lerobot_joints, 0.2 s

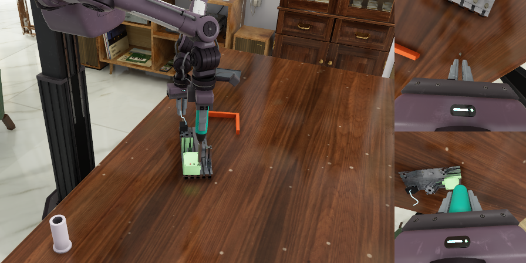R joints 107 30 -127 81 -64 18 -66, 562 -221 219, 0 -1 -100, 44 -90 1, 36. L joints 71 31 -113 101 -60 -22 -72, 362 107 34, 1 -1 -100, -77 -64 0, 8. Torso joints 805. Base. Camera 908 -1225 873, -28 79 -54, 93 36 4
{"right_j1.pos": 107.2, "right_j2.pos": 30.5, "right_j3.pos": -127.3, "right_j4.pos": 81.5, "right_j5.pos": -63.8, "right_j6.pos": 18.2, "right_j7.pos": -65.8, "right_grip.pos": 33, "left_j1.pos": 71.4, "left_j2.pos": 30.5, "left_j3.pos": -113.2, "left_j4.pos": 101.2, "left_j5.pos": -59.9, "left_j6.pos": -22.2, "left_j7.pos": -72.1, "left_grip.pos": 8, "t1.pos": 805.4, "forward.pos": 0.0, "left.pos": 0.0, "turn_left.pos": 0.0}

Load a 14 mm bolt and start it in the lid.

{"right_j1.pos": 106.9, "right_j2.pos": 30.4, "right_j3.pos": -127.3, "right_j4.pos": 81.3, "right_j5.pos": -63.6, "right_j6.pos": 18.0, "right_j7.pos": -65.9, "right_grip.pos": 24, "left_j1.pos": 71.4, "left_j2.pos": 30.5, "left_j3.pos": -113.2, "left_j4.pos": 101.2, "left_j5.pos": -59.9, "left_j6.pos": -22.2, "left_j7.pos": -72.1, "left_grip.pos": 8, "t1.pos": 805.5, "forward.pos": 0.0, "left.pos": -0.1, "turn_left.pos": 0.0}
